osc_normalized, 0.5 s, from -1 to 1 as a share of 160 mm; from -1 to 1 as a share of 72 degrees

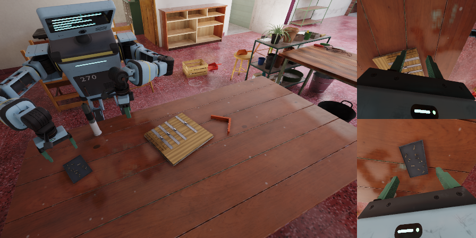R 590 -218 147, -1 0 -100, 36 -93 -1, 96. L 507 116 207, 1 1 -100, -98 20 -1, 52. Base. Camera 1260 88 766, -70 29 -66, 40 91 -3

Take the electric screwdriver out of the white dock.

[0.185, 0.111, -0.178, -0.006, 0.000, 0.019, -0.83, -0.443, -0.518, 0.216, -0.001, -0.001, 0.440, -0.08, 0.000, 0.000, 0.000]
